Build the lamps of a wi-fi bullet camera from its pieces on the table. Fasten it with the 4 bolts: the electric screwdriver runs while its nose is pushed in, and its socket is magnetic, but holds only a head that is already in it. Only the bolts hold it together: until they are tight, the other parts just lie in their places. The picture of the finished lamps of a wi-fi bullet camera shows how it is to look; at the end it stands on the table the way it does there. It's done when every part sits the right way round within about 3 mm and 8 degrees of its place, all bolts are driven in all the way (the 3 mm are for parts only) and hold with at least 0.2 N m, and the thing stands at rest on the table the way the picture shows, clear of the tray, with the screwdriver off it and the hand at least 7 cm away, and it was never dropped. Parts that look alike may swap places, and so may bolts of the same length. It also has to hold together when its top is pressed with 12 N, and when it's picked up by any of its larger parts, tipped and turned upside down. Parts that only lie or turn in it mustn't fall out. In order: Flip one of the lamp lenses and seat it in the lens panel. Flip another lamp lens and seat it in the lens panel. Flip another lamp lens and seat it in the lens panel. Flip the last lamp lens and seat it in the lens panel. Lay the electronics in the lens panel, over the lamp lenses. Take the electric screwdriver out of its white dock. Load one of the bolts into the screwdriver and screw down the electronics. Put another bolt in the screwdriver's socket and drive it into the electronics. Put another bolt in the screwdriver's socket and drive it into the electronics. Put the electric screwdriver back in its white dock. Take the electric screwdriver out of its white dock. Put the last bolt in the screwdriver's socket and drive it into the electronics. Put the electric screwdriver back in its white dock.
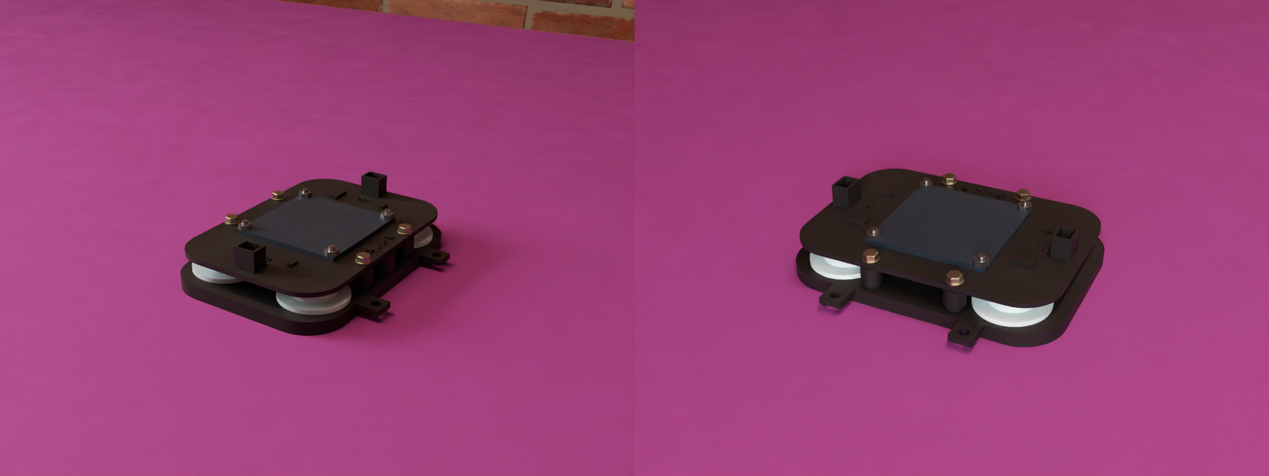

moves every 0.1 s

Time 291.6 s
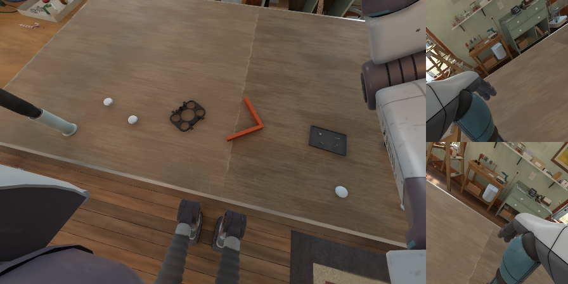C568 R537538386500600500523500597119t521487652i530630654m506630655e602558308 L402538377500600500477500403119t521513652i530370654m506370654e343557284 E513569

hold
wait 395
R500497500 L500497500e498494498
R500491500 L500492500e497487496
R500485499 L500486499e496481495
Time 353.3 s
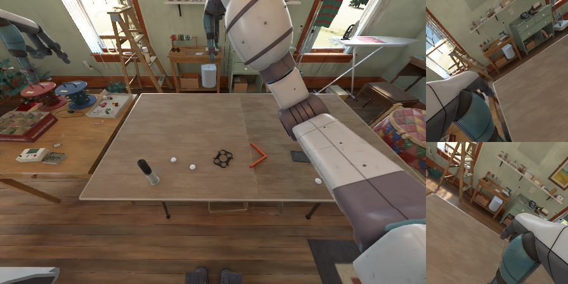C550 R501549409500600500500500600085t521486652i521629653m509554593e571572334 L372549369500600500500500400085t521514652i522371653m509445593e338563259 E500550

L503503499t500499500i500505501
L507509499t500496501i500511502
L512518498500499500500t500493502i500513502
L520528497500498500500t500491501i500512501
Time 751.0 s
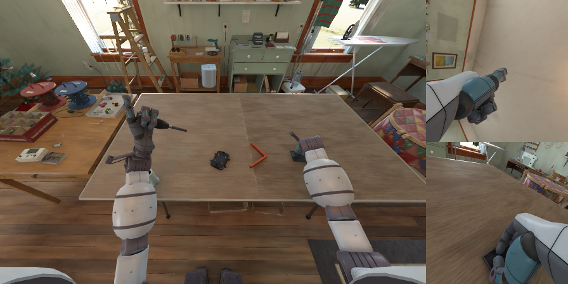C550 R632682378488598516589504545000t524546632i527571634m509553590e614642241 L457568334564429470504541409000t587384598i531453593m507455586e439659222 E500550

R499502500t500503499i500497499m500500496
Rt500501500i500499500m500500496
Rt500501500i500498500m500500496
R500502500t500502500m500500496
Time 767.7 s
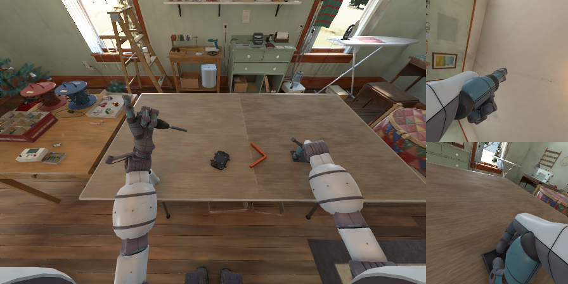C550 R633682378490598518578496562003t524541633i527575635m509554593e617641236 L457569334564429470504542409000t587384598i531453593m507455586e439659222 E500550

Rt500502500i500499500m500500499
Rt501503499i501496499m500500497
Rt501504498i501495498m500499496
R499502500m500500496
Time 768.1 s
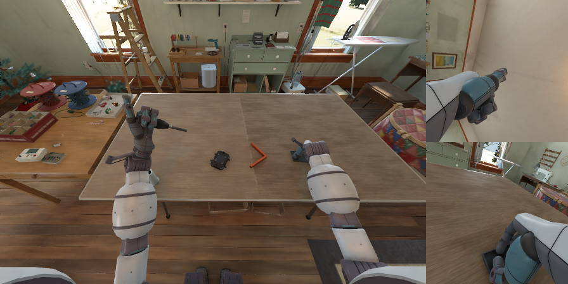C550 R633682378490598518578496562000t525545632i527572634m509554590e615642236 L457568334564429470504541409000t587384598i531453593m507455586e439659222 E500550

Rt500503499m500500496
Rt500501500m500500496
R500501500t500502500i500499500m500500496
R501498500i500498500m500500496
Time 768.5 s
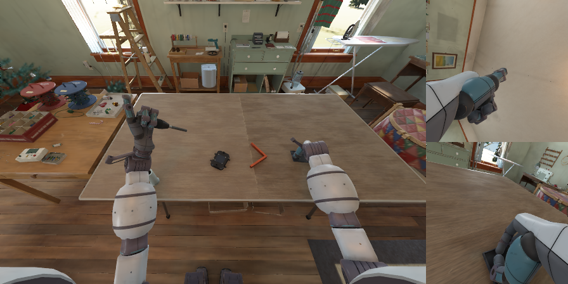C550 R632683378490598518578497562000t525548631i528569633m509554585e615642236 L457568334564429470504542409000t587384598i531453593m507455586e439659222 E500550

R500499500t500502500m500500496
R500503500t500502500i500498500m500500496
R500505500t500502500m500501497
R500504500
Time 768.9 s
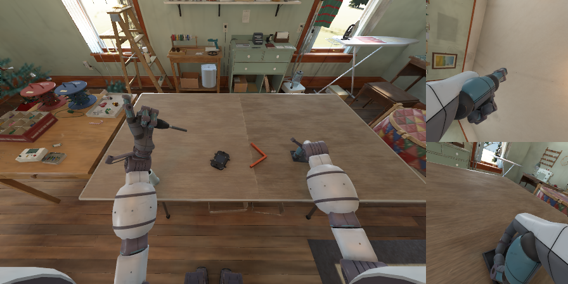C550 R632683378490598518578496562000t525549631i528568633m509554580e614643236 L457568334564429470504542409000t587384598i531453593m507455586e439659222 E500550

Rt500502500i500498500m500502499
Rt500500501i500500501m500501500
Rm500500502
Ri500499500m500499503
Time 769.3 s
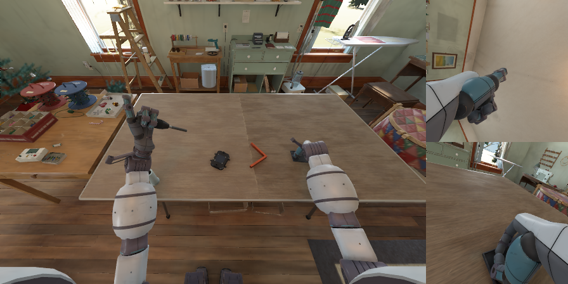C550 R632683378491598518578496562000t525550632i528567633m509555580e614643236 L457568334564429470504542409000t587384598i531453593m507455586e439659222 E500550

Rt500501500
hold
Rm500500501
hold
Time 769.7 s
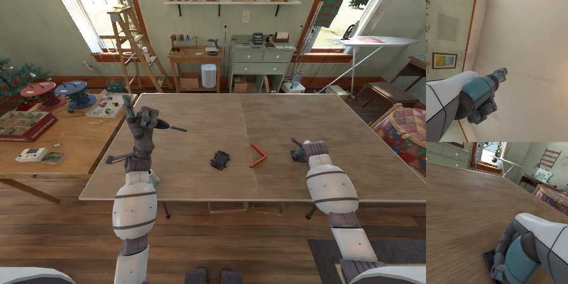C550 R633683378491598518578496562000t525551632i528567633m509555582e614643236 L457568334564429470504541409000t587384598i531453593m507455586e439659222 E500550

Re459520505
R500503499
R497502499
R500500500
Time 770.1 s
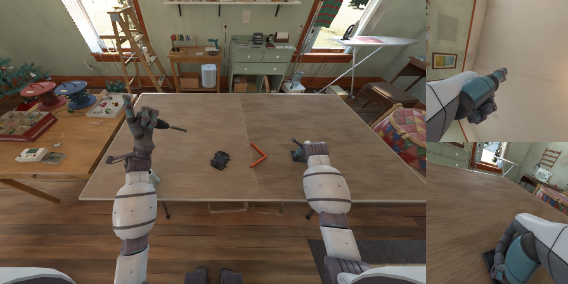C550 R633683378490598518578496562000t525551632i528567634m509555583e605647237 L457569334564429470504541409000t587384598i531453593m507455586e440659222 E500550

R500496500
R501495500i500499500
R500495500
R500498500t500502500i500498500
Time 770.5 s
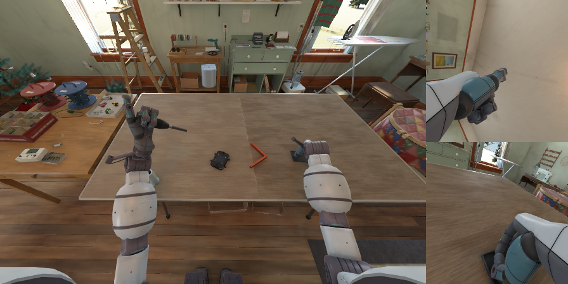C550 R632681378490598518578497562000t525551632i528566634m509555583e605647238 L457568334564429470504542409000t587384598i531453593m507455586e439659222 E500550

R500499500t500502499m500501498
Rt500503499i500497499m500501497
hold
Rm500500498
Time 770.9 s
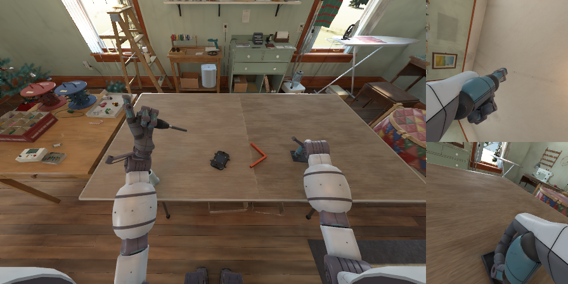C550 R632681378490598518578497562000t525551632i528565634m509556580e605647238 L457568334564429470504542409000t587384598i531453593m507455586e439659222 E500550

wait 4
R500500499
R499499499
hold
hold
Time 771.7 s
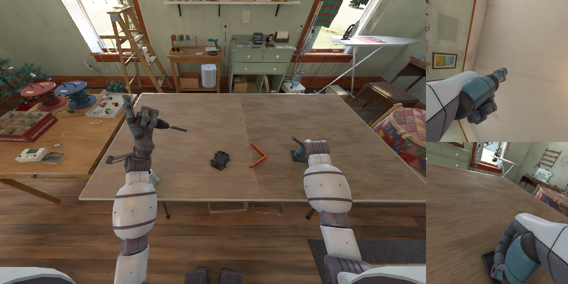C550 R632680378490598518578497562000t525551632i528565634m509556579e605647238 L457568334564429470504541409000t587384598i531453593m507455586e439659222 E500550

R500500500
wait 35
Rt501506497i501495498m500500501
R500499500t502511494i502491495
R500497500t502513493i502489494
R500493500t502514492i502488493m500500499
R501489499
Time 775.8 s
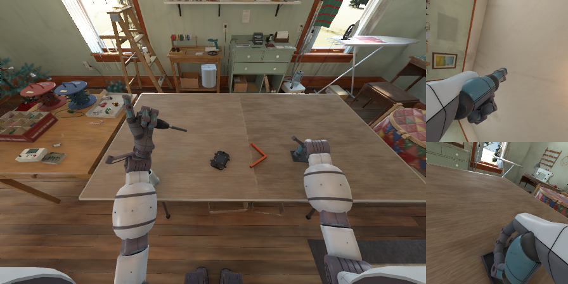C550 R632679378490598518578497562000t525553632i531564634m509556580e605647238 L457568334564429470504541409000t587384598i531453593m507455586e439659222 E500550

R501484498
R501483495t502512493i501489494
R503486492t501504496i500496497m500499505
R505491490t501494500i499506500m500499511
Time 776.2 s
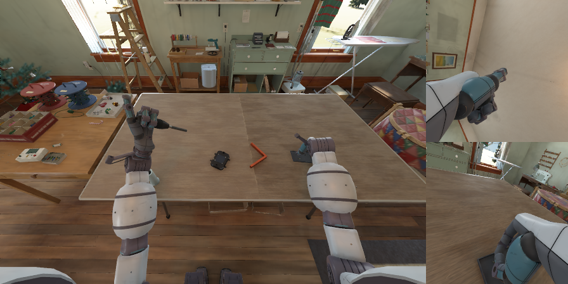C550 R633673376490598518578496562000t523552633i528564634m509555580e606647237 L457568334564429470504541409000t587384598i531453593m507455586e439659222 E500550

R506497491t501489502i499511501m499501510
R504503494t500490502m499501508
R502508497m500500505
R500509499t500498499m500500502
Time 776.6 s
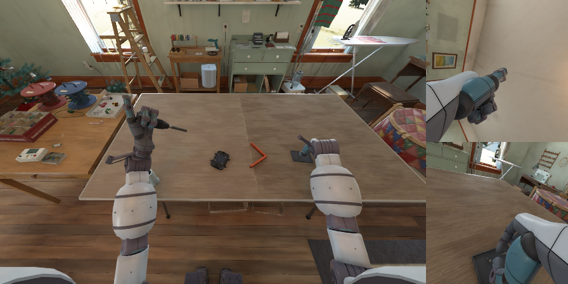C550 R635673373490598518578497562003t524542634i527575635m508555592e607647234 L457568334564429470504541409000t587384598i531453593m507455586e439659222 E500550

R500507499m500499501
R500504499
hold
hold
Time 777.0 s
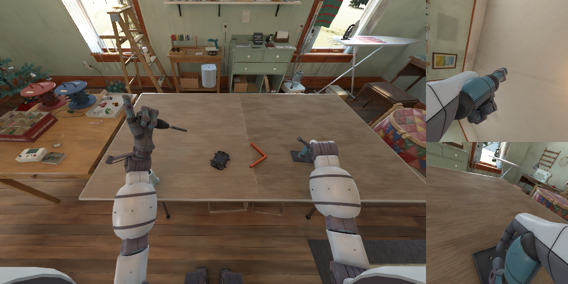C550 R635675373490598518578497562003t524542633i527575635m508554593e607647233 L457568334564429470504541409000t587384598i531453593m507455586e439659222 E500550

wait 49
R500500501500502500500
R500501502499504500500
R500503504499508501500
R500505506498512502500 L500499500
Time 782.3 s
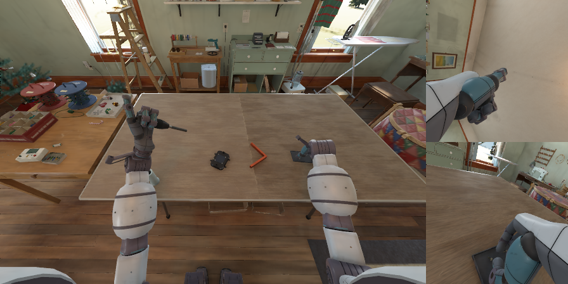C550 R635676374490598518582498557003t524542633i527575635m508554593e604648236 L457568334564429470504542409000t587384598i531453593m507455586e439659222 E500550

R500506508498515503500
R499506509498516503500
R499508507498513502500
R499508504498508501500e493500512
